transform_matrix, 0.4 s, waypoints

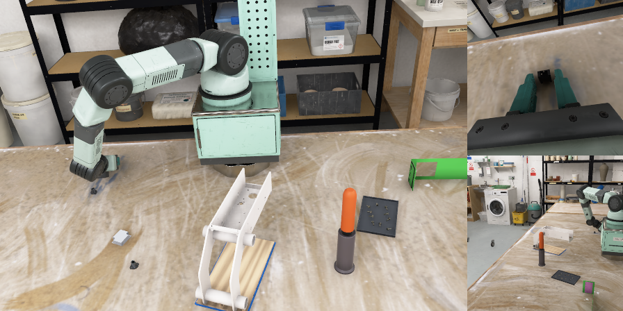R -5 -444 778, -87 -3 -50, -4 100 0, 32. Camera 1247 88 1579, -84 -8 -54, -4 100 -8
matrix: -0.497 -0.038 -0.867 -0.005 -0.020 0.999 -0.032 -0.444 0.868 0.001 -0.497 0.778; gripper: 0.032

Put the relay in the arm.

matrix: -0.497 -0.038 -0.867 -0.005 -0.020 0.999 -0.032 -0.444 0.868 0.002 -0.497 0.778; gripper: 0.000
